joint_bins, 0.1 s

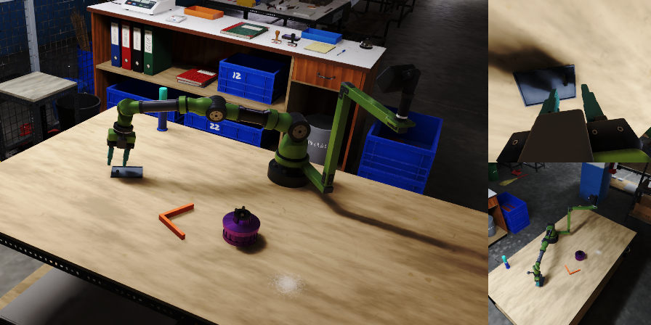R joints 10 74 -21 26 -132 -85 100, 635 -162 42, 18 -2 -98, 98 -10 18, 44. Camera 853 1462 948, -36 -80 -47, -93 36 10

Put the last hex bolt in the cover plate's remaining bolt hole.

128 128 128 128 128 129 128 102
